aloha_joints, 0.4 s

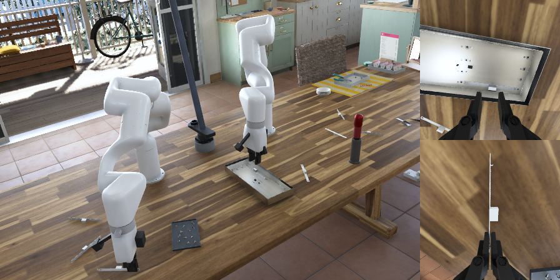R joints -10 36 -24 102 20 46 83, 554 -628 45, 0 0 -100, -80 60 0, 2. L joints 108 8 -64 138 17 39 -53, 355 33 87, -3 -4 -100, -99 -10 3, 27. Camera 1476 -857 920, -76 46 -46, 55 83 -8
[1.890, 0.145, -1.115, 2.415, 0.289, 0.679, -0.922, 0.31, -0.172, 0.636, -0.424, 1.773, 0.351, 0.802, 1.444, 0.03]

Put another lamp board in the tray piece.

[1.821, 0.234, -1.146, 2.291, 0.532, 0.795, -0.583, 0.31, -0.146, 0.478, -0.386, 1.900, 0.290, 0.796, 1.226, 0.00]
